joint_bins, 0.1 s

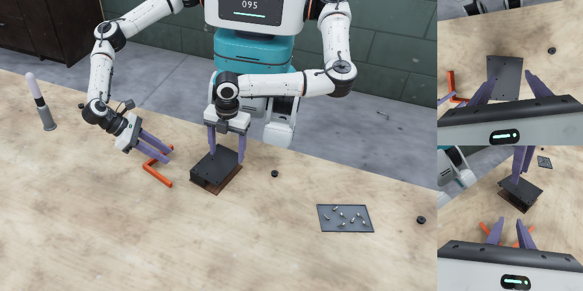R joints 64 44 -81 64 -53 75 -100, 490 -176 60, -19 71 -67, 96 28 2, 36. L joints 76 14 -87 88 -103 90 -113, 451 17 82, -1 1 -100, 11 99 1, 84. Torso joints 358. Base. Camera 1271 244 918, -70 -22 -68, -29 96 -1

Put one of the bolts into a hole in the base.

128 138 128 136 123 131 122 71 126 135 130 132 127 128 155 87 128 128 128 128
